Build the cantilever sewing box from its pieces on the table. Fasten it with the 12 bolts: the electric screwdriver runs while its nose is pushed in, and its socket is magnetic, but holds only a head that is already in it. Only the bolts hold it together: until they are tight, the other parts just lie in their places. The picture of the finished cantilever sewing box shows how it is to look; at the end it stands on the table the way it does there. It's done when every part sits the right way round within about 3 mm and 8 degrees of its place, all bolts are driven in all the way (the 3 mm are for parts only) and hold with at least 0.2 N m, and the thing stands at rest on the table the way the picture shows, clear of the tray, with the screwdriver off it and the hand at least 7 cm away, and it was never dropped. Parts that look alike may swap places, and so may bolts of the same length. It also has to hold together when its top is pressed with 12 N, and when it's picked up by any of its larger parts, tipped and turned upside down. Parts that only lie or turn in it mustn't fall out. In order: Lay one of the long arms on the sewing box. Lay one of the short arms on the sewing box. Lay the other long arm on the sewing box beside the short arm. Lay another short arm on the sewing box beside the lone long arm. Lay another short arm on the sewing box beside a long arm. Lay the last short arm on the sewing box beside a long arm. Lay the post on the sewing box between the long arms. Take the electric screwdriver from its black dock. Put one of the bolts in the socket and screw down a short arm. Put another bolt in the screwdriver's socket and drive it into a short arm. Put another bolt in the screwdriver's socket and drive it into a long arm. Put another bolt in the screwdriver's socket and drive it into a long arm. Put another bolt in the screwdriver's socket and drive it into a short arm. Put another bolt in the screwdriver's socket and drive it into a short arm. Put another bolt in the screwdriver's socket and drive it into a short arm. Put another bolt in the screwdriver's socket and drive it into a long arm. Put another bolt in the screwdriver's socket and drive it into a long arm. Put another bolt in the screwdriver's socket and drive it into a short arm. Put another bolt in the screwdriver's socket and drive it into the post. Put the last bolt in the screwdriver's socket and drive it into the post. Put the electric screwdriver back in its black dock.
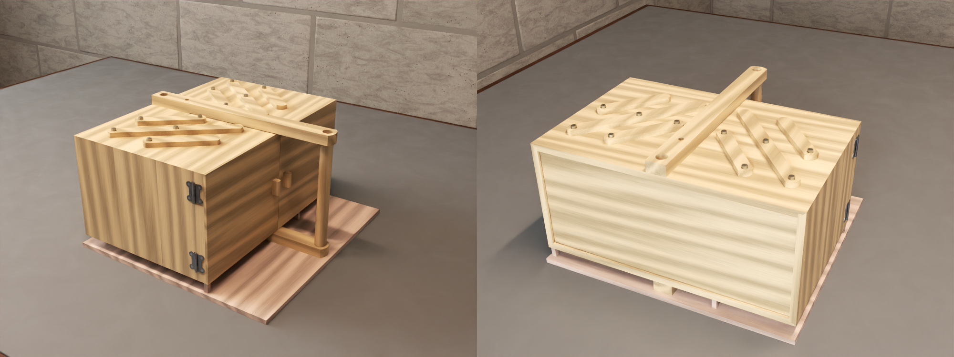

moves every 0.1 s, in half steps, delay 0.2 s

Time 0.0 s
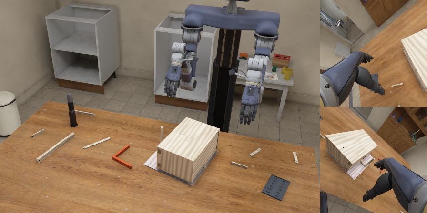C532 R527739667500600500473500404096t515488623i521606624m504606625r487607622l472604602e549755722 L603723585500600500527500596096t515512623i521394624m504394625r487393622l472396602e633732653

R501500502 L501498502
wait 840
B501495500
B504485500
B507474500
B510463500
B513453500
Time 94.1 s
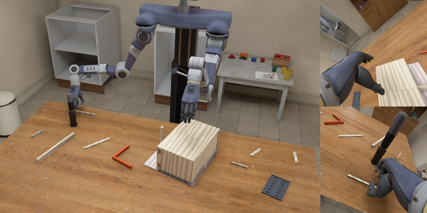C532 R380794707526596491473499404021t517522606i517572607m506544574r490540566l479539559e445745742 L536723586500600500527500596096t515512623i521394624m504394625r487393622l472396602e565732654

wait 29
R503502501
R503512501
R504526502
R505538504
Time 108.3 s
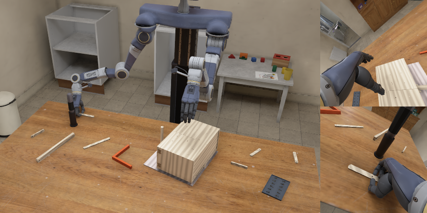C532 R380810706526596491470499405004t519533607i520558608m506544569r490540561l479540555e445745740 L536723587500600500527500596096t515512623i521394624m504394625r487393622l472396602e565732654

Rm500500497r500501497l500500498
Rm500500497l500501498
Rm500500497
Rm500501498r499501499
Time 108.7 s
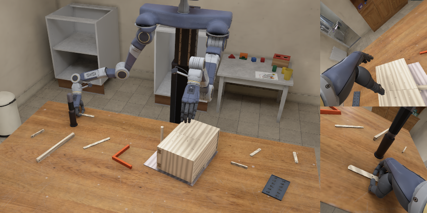C532 R380810706526596491470499405004t517533607i518558609m506544566r491540558l479540553e445745740 L536723586500600500527500596096t515512623i521394624m504394625r487393622l472396602e565732654

Rl500501499
Rr499501499
Rr500501499
Rr500501499
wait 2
Rr500501500
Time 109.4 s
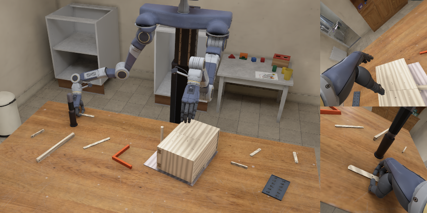C532 R380810706526596491470499405004t517533607i518558609m506545563r490543556l479542551e445745740 L536723587500600500527500596096t515512623i521394624m504394625r487393622l472396602e565732654

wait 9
Rt501509495
hold
hold
hold
hold
hold
hold
hold
Ri502488493
hold
hold
hold
hold
hold
R501500502
R501496502
R501490502 L502496499
R503480501 L501494497
R503462501 L502492496
R502446503 L502490496
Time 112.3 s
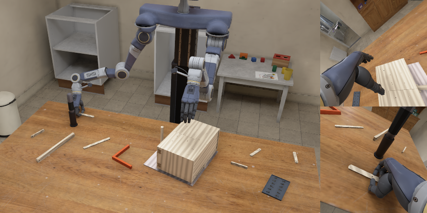C532 R380808706526596491470499405004t518533607i518558609m506545563r490543556l479542551e445746741 L535722586500600500527500596096t515512623i521394624m504394625r487393622l472396602e565731653

R501430502e503500510 L501490495
R499418498 L500488493
R499410498 L499486491
R499404498498502501500 L499484491
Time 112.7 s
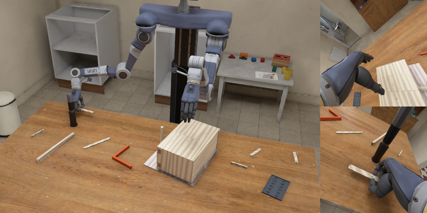C532 R380795706526596491470499405004t518533607i518558609m506545563r490543556l479542551e446746742 L535720585500600500527500596096t515512623i521394624m504394625r487393622l472396602e564729651

R500400496 L498482489
R498398492499500498500 L499478487
R497398488 L498478485
R497400483 L498476485
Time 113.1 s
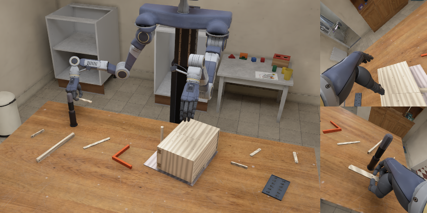C532 R379774705525596490469498405004t518533607i518558609m506545563r490543556l479542551e443744742 L534717582500600500527500596096t515512623i521394624m504394625r487393622l472396602e563725649

R495402480 L497476483
R493402476e457466497 L497476483
R495404471 L497476483
R494406466 L497476483
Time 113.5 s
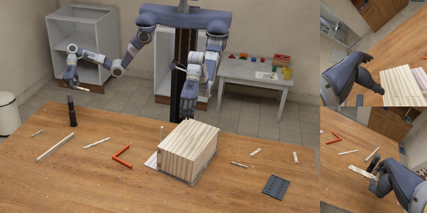C532 R378752701526596490469499405004t518533607i518558609m506545563r490543556l479542551e434738741 L533712578500600500527500596096t515512623i521394624m504394625r487393622l472396602e562720645

R494410462e453452502 L497476483
R494414457e452442521 L497474483
R490420455500500500500e452438516 L498474485
R489424449 L498476485
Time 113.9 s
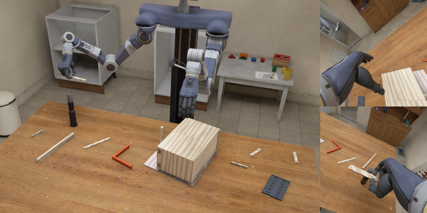C532 R376734694526596491470499405004t518533607i518558609m506545563r490543556l479542551e427730740 L532707574500600500527500596096t515512623i521394624m504394625r487393622l472396602e561715643

R489438442500500500500 L498478485
R487452434 L500478484
R485478435 L500480484
R485506439i503488492e491478468 L500482488
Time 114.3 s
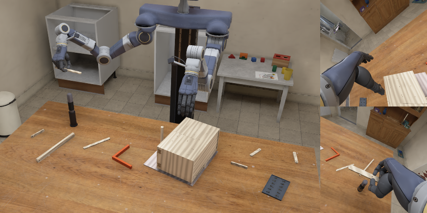C532 R373718682526596492470500405004t518533607i518558609m506545563r490543556l479542551e417717739 L531702570500600500527500596096t515512623i521394624m504394625r487393622l472396602e560709640

R487536450 L500484493
R490560459 L499486494
R494580473i496489493 L500486493
R497588483 L501488495
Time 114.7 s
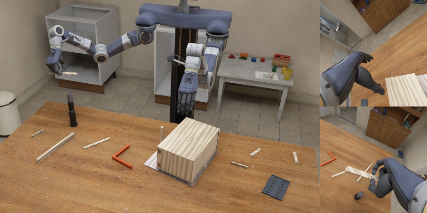C532 R369719668526596492470500405004t518533607i524557609m506545563r490543556l479542551e415712732 L530698567500600500527500596096t515512623i521394624m504394625r487393622l472396602e560704638

R499582491 L502492496
R502566496 L502494496
R503546501 L502494499
R504526502
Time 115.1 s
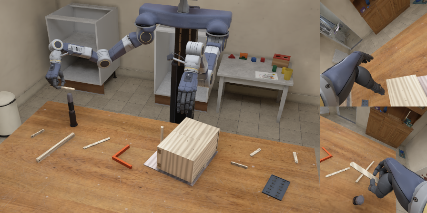C532 R368739663527596491470500405004t517532608i518558608m506545563r490543556l479542551e420722730 L529696565500600500527500596096t515512623i521394624m504394625r487393622l472396602e559701637

R504512502
hold
Rt501510493 L503498501
hold
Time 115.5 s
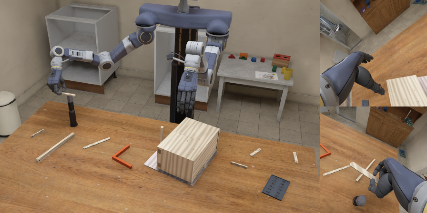C532 R368745663526596491470499405004t517532608i518558608m506545563r490543556l479542551e421723730 L529695565500600500527500596096t515512623i521394624m504394625r487393622l472396602e559700637

hold
hold
hold
hold
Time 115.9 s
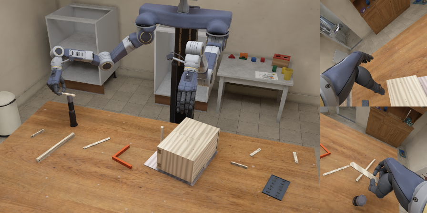C532 R368745663526596491470499405004t518532608i518558608m506545563r490543556l479542551e421723730 L529695565500600500527500596096t515512623i521394624m504394625r487393622l472396602e559700637

B503500500
B511502500
Ri502489494 B520504500
B529505500
B537506500
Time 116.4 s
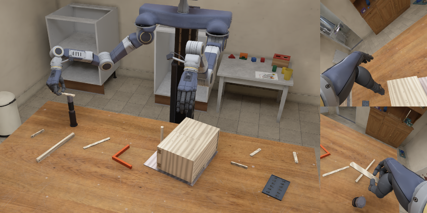C532 R367745659526596491470499405004t518532608i518558608m506545563r490543556l479542551e421723725 L529694561500600499527501596096t515512623i521394624m504394625r487393622l472396602e559700633

B543507499
L503500501 B547508499
B549509500
B549509500
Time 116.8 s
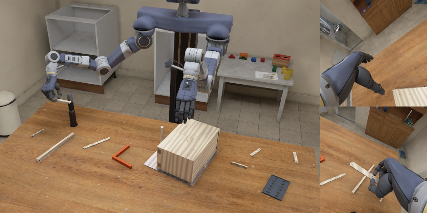C532 R365745640526596491470500405004t518532607i518558609m506545563r490543556l479542551e419723707 L526695541500600500527500596096t515512623i521394624m504394625r487393622l472396602e557700614

B548508499
B544507499
B539507500
B532506500
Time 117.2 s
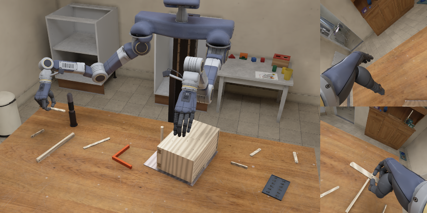C532 R363745621526596491469500405004t518532607i518558609m506545563r490543556l479542551e417723690 L524695522500600500528500596096t515512623i521394624m504394625r487393622l472396602e555700597

B524504500
B515503500
B507501500
hold
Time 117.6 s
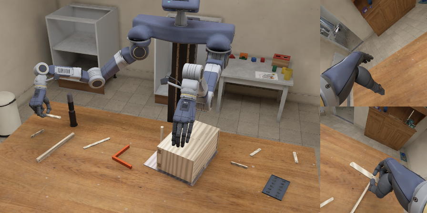C532 R362745607526596491470500405004t518532607i518558609m506545563r490543556l479542551e415724674 L523696508500600500528500596096t515512623i521394624m504394625r487393622l472396602e553700581

R502498503
hold
hold
hold
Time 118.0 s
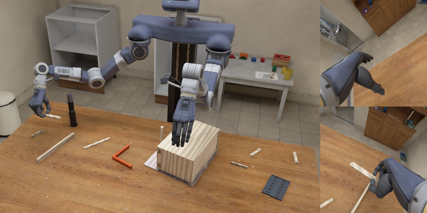C532 R361745608526596491469499405004t518532607i518558609m506545563r490543556l479542551e415723674 L522695509500600500528500596096t515512623i521394624m504394625r487393622l472396602e553700581

hold
hold
hold
hold
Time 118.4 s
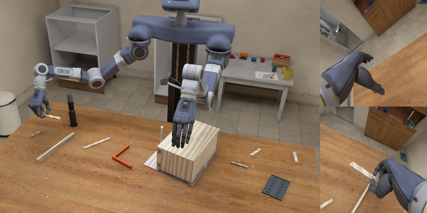C532 R361745607526596491470500405004t518532607i518558609m506545563r490543556l479542551e415723674 L523695508500600500528500596096t515512623i521394624m504394625r487393622l472396602e553700581

hold
hold
hold
hold
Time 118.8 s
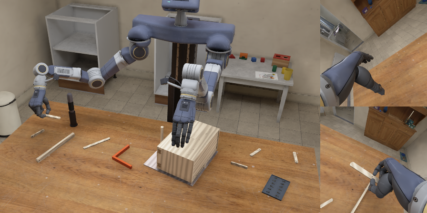C532 R361745607526596491470499405004t518532607i518558609m506545563r490543556l479542551e415723674 L522695508500600500528500596096t515512623i521394624m504394625r487393622l472396602e553700581

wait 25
Rt501511493
hold
hold
Ri502489494
R506498499
R510498494500496500500
R519500484501492502500
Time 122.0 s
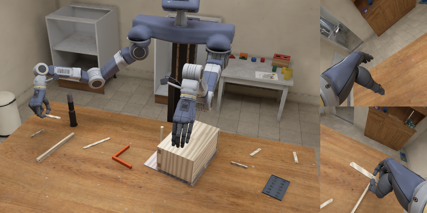C532 R361745607526596491469499405004t518532607i518558609m506545563r490543556l479542551e415724674 L522695508500600500528500596096t515512623i521394624m504394625r487393622l472396602e553700581

R532500475499488503500
R545502462499484503500 L503498501
R560504451499478503500 L504496502
R571504447500474504500
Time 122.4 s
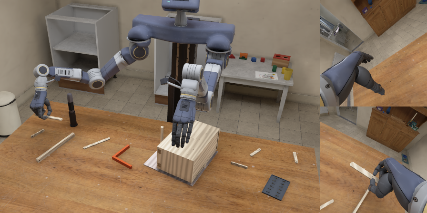C532 R366746602526596493476499403004t518532607i518558609m506545563r490543556l479542551e416725671 L522695508500600500528500596096t515512623i521394624m504394625r487393622l472396602e553700581

R578504448499474505500 L504496502
R585506451499474505500
R590508457499472505500 L504494502
R592508463499472505500e518518487
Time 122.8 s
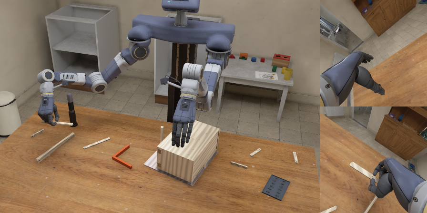C532 R382747591523597497496498400004t518532607i518558609m506545563r490543556l479542551e420729666 L523695508500600500528500596096t515512623i521394624m504394625r487393622l472396602e553700581

R594508466496474505500 L503494501
R596508470496474505500 L501494502
R595508473498474504500 L502494503
R595508477498472504500 L504494502
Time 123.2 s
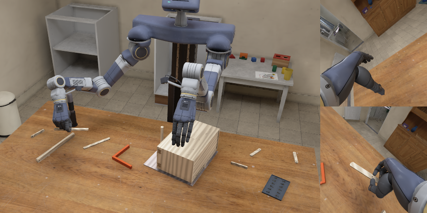C532 R402750582519598500517497401004t518532607i518558609m506545563r490543556l479542551e425734664 L523694508500600500528500596096t515512623i521394624m504394625r487393622l472396602e553699580

R597508480496472505500 L504492502
R597508483496472505500e518512492 L504492502
R596508486498470504500 L504492502
R597508488497466502500 L503492501
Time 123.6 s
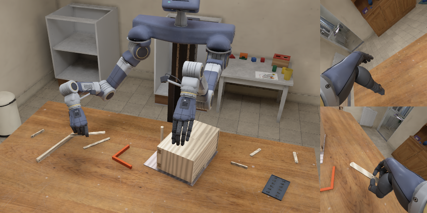C532 R423752577515599501537496407004t518533607i518558609m506545563r490543556l479542551e431738661 L523692508500600500528500596096t515512623i521394624m504394625r487393622l472396602e553698580

R597508488497464502500 L503492501
R597508488498464501500 L502490503
R598506489497462499500 L502492503
R597504492497460499500 L502492503
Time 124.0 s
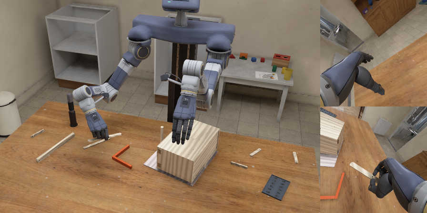C532 R442754574512599502558495418004t518533607i518558609m506545563r490543556l479542551e434739659 L523691508500600500528500596096t515512623i521394624m504394625r487393622l472396602e552697580

R597502492498460501500 L502492503
R594502491501458502500e504482456 L502490503
R595500493500458500500 L503490501
R595498496500458500500 L503492501
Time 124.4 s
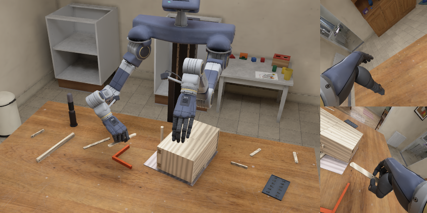C532 R466755572510599505582495443004t518533607i518558609m506545563r490543556l479542551e437737649 L523689508500600500528500596096t515512623i521394624m504394625r487393622l472396602e552695580

R596498498503460501500 L502492503
R597498499503460501500 L502492503
R596498502501462502500 L501490502
R595498505501462502500 L501490502
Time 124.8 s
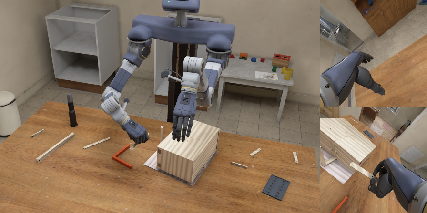C532 R487755571507599510596496472004t518533607i518558609m506545563r490543556l479542551e441732637 L523687508500600500528500596096t515512623i521394624m504394625r487393622l472396602e552694579

R596500509504462502500e538470446 L502492503
R595500516504464502500 L502492503
R592500523501464502500 L502490503
R590500528500464500500 L500492504
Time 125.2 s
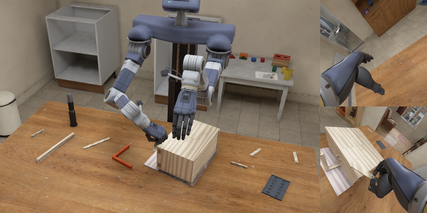C532 R508755572501599513600499502004t518533607i518558609m506545563r490543556l479542551e450727625 L523686508500600500528500596096t515512623i521394624m504394625r487393622l472396602e552692579

R586502533500466500500 L500494504
R573506534500470500500 L499494503
R558510531502476499500 L499492503
R540512525502482499500
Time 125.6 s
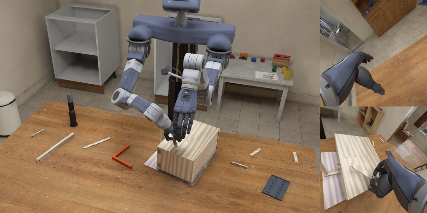C532 R527756578496599514596500529004t518533607i518558609m506545563r490543556l479542551e462724619 L523685508500600500528500596096t515512623i521394624m504394625r487393622l472396602e552691579

R523514516500488500500 L499494503
R510512510 L499494503
R504510507499498498500
R500506504
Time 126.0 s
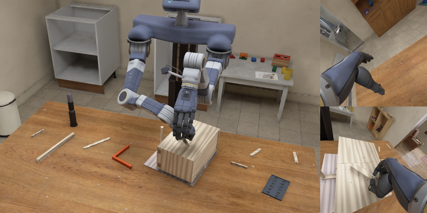C532 R535759582495599514592499540004t518533607i518558609m506545563r490543556l479542551e467724618 L523683508500600500528500596096t515512623i521394624m504394625r487393622l472396602e552690579

R499504503t500510493 L499496503
R499504503
R499502503
Ri502489494
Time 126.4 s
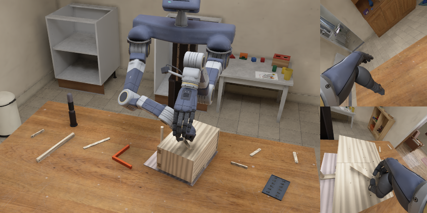C532 R535761583495599513591499541004t517533607i518558609m506545563r490543556l479542551e467724618 L523683508500600500528500596096t515512623i521394624m504394625r487393622l472396602e552690579

R499500503
hold
hold
hold
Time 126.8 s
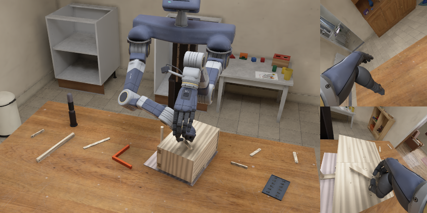C532 R535761583495599513591499541004t517533607i518558609m506545563r490543556l479542551e467724618 L523683508500600500528500596096t515512623i521394624m504394625r487393622l472396602e552690579

hold
hold
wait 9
Rt502509494
hold
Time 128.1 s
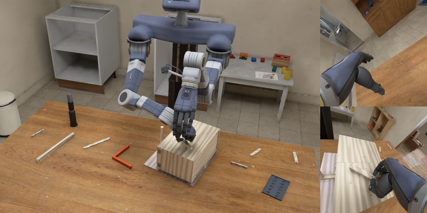C532 R535761583495599513591499541004t517533607i518558610m506545563r490543556l479542551e467725618 L523683508500600500528500596096t515512623i521394624m504394625r487393622l472396602e552690579

hold
Ri503488493
Rt500509495
hold
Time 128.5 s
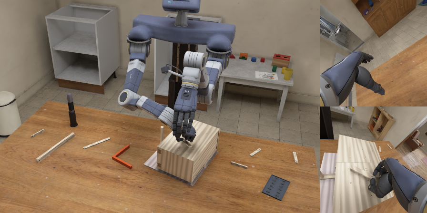C532 R535761583495599513591499541003t518533606i519558610m506545563r490543556l479542551e467725618 L523683508500600500528500596096t515512623i521394624m504394625r487393622l472396602e552690579

hold
hold
hold
Rt500508496i498489493
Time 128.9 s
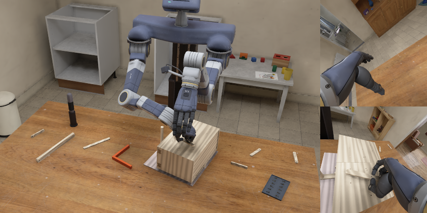C532 R535761583495599513591499541003t518534606i522558610m506545563r490543556l479542551e467725618 L523683508500600500528500596096t515512623i521394624m504394625r487393622l472396602e552690579

Rt500507496
Rt501507496i500490493
Ri502490494
Rt501507495i502491494
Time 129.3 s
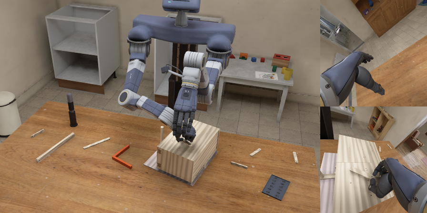C532 R535761583495599514591499541003t518533607i518558609m506545563r490543556l479542551e467725618 L523683508500600500528500596096t515512623i521394624m504394625r487393622l472396602e552690579

hold
Ri502490494
Rt500508495i502489493
Rt500509495
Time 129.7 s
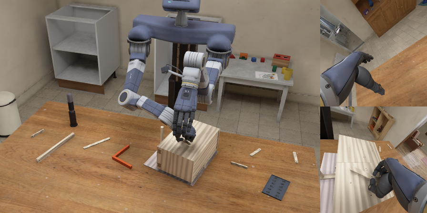C532 R535761583495599513591499541003t518533607i518558609m506545563r490543556l479542551e467725618 L523683508500600500528500596096t515512623i521394624m504394625r487393622l472396602e552690579

hold
hold
hold
hold
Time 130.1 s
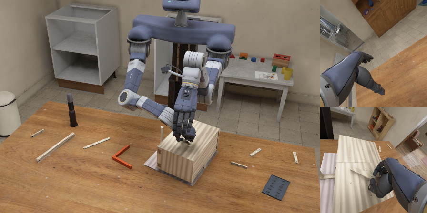C532 R535761583495599513591499541003t518533607i518558609m506545563r490543556l479542551e467725618 L523683508500600500528500596096t515512623i521394624m504394625r487393622l472396602e552690579

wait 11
R499502503501500502500
R498506501501502502500i503488493
R498512501504504502500
R497516499505506504500
R497518499504506502500t500508495i497490493
R498518501505506501500t501508496i497495496
